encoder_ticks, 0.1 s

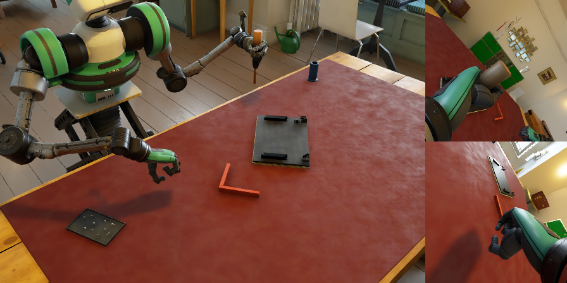R joints 52 41 -48 102 77 -61 -48, 526 -65 833, 26 9 -96, 9 99 11, 6, tips 17 30 106, 18 59 106, 6 43 73, -10 40 65, -21 39 59. L joints -1 18 71 114 105 -81 36, 347 478 1042, 53 -85 2, -85 -53 -1, 0, tips 15 -44 122, 24 -46 124, 5 -46 123, -9 -35 69, -22 -35 67. Torso joints 205. Base. Camera 1409 -653 1720, -62 54 -58, 66 75 0
2642,2514,1503,3209,2927,1357,1504,6,17,30,106,18,59,106,6,43,73,-10,40,65,-21,39,59,2036,2256,2853,3341,3244,1126,2462,0,15,-44,122,24,-46,124,5,-46,123,-9,-35,69,-22,-35,67,205,0,0,2048

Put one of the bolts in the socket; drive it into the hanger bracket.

2606,2575,1544,3215,2953,1368,1562,0,18,44,100,21,46,100,7,43,71,-10,40,63,-21,39,56,2035,2258,2853,3343,3242,1125,2463,0,19,-66,112,16,-28,114,5,-35,116,-9,-38,62,-21,-39,59,206,0,0,2048
